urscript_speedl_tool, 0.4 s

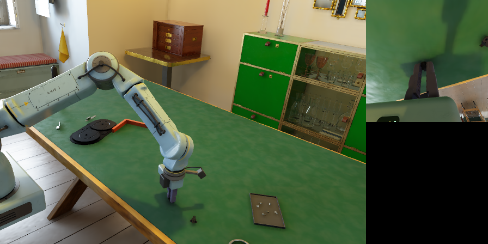R 16 619 752, 0 100 0, 47 0 -88, 11. Base. Camera 640, 3 42 91, 100 -8 0

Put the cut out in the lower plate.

speedl(in_tool([0.000, 0.000, -0.081, 0.00, 0.00, 0.00]), a=5)
rq_move(255)
set_base([0.000, 0.000, 0.000])
